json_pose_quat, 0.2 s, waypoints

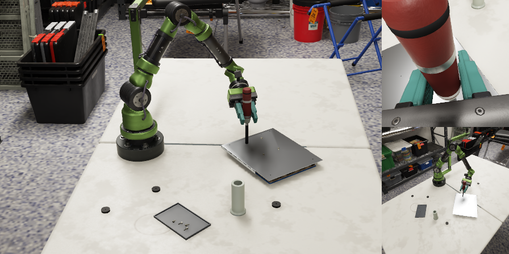R 385 -8 135, 26 -86 -44, -96 -29 0, 34. Camera 422 -1718 1019, -12 87 -47, 99 11 -4
{"arm": {"position": [0.385, -0.008, 0.135], "rotation": [0.315, 0.681, -0.505, 0.426], "gripper": 0.034}}

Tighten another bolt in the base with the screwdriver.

{"arm": {"position": [0.385, -0.007, 0.133], "rotation": [0.315, 0.683, -0.504, 0.424], "gripper": 0.000}}
